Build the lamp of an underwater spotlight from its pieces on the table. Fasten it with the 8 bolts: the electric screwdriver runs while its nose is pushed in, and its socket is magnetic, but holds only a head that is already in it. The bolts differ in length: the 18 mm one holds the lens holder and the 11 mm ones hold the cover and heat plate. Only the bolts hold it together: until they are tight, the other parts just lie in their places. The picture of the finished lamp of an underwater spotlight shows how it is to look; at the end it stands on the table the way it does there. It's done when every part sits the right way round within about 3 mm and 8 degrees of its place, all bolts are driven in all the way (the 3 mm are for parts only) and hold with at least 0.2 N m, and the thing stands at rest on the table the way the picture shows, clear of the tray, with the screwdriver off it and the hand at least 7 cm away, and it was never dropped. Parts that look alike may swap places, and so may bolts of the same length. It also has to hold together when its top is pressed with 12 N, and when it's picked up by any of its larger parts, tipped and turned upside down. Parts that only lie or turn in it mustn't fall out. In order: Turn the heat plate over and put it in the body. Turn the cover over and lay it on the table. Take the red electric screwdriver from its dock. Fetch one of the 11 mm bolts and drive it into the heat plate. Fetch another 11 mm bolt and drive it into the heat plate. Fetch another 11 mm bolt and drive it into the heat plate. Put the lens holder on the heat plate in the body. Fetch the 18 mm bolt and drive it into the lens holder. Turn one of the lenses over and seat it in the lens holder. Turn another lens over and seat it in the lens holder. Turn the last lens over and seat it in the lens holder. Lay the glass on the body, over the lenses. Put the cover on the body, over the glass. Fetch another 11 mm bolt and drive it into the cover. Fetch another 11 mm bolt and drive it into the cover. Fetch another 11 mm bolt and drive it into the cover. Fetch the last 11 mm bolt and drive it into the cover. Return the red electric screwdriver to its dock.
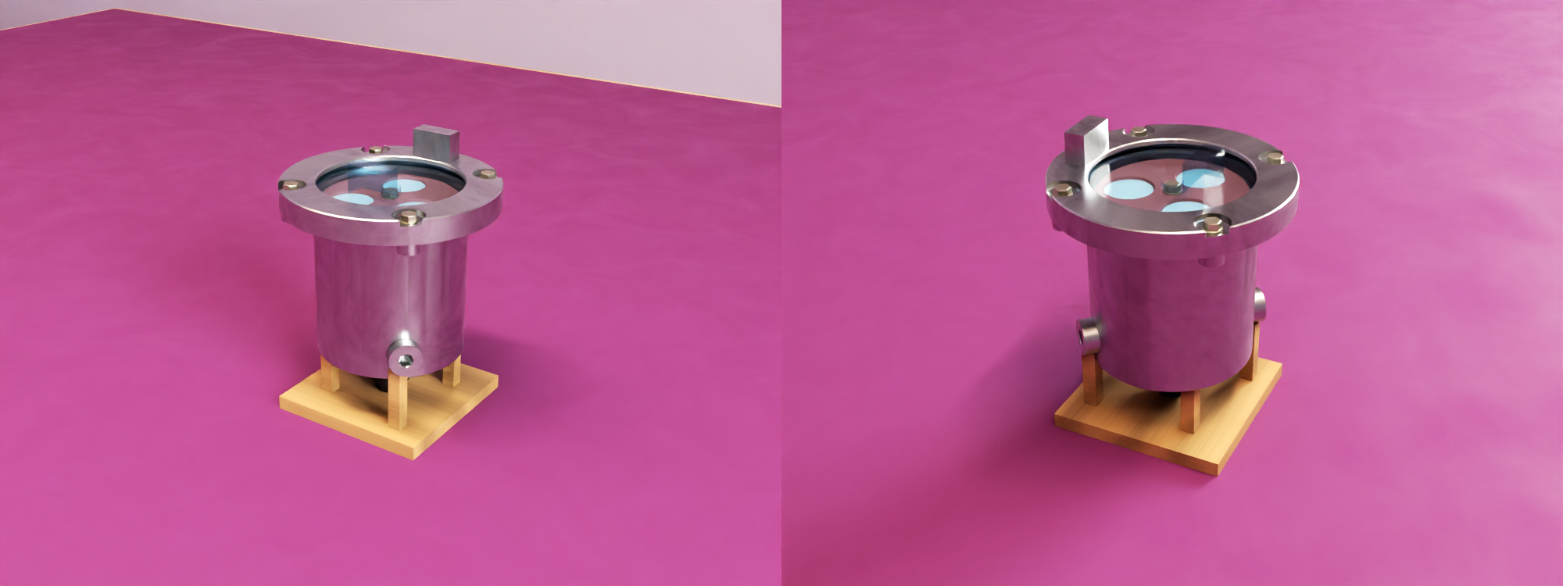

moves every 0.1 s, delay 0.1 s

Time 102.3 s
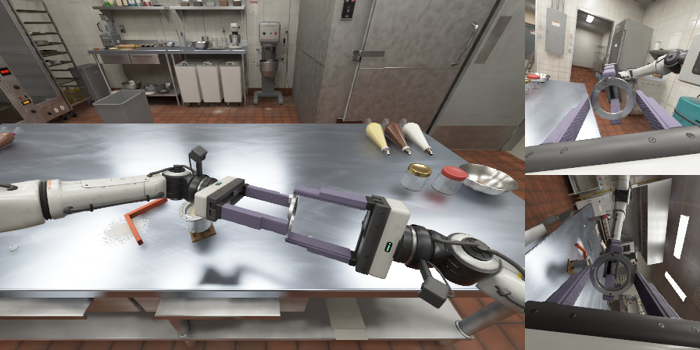C536 R512572319406499535513406532090e626571241 L513572319593498463465465413094e397547294 E500537

hold
L500500500500500500497
hold
L500500500500500500497
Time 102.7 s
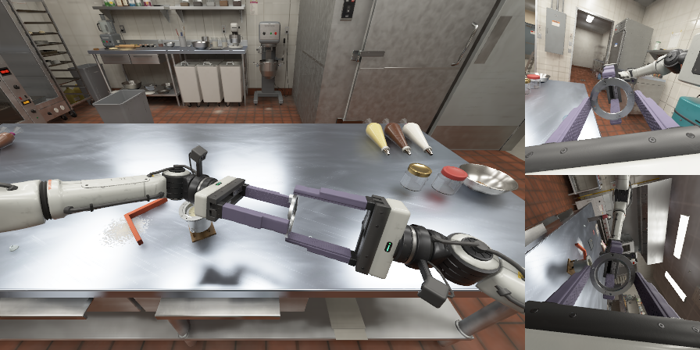C536 R512572319406499535513406532090e626571241 L513572319593498463465465413090e397547294 E500537

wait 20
R500500500500500501516
hold
hold
hold
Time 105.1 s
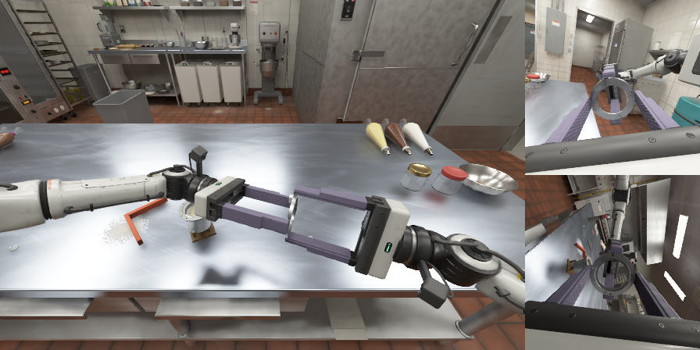C536 R512572319406498535514406532090e626572241 L513572319593498463465464413090e397547294 E500537

hold
hold
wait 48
R501500499
R504499498
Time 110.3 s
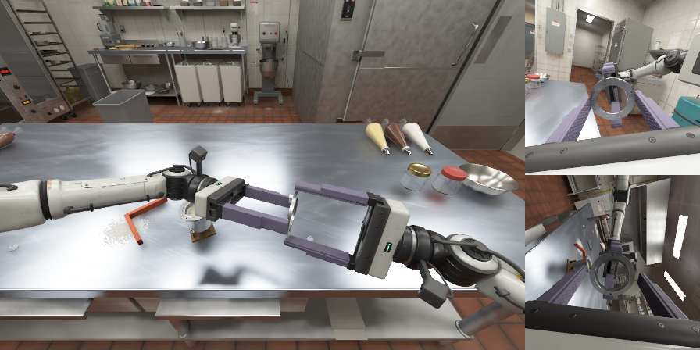C536 R512572319406498535514406532106e626572241 L513572319593498463465465413090e397547294 E500537

R509499496e501500490
R516500494e502501482
R519501493500500499500e503498481 L498500500
R516502496498500495500e507487490 L493501502
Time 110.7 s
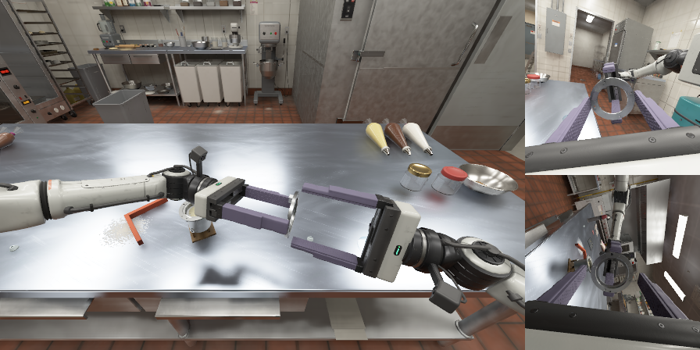C536 R516573317406498535514406532106e627572236 L513572319593498463465465413090e397547294 E500537

R512504499494500490500 L486503502501500502500
R514506500490500483500 L478509494502500508500
R521507500488500478500 L472515484503500513500e477476485
R526507499486501475500e507462506 L468521477503500518500
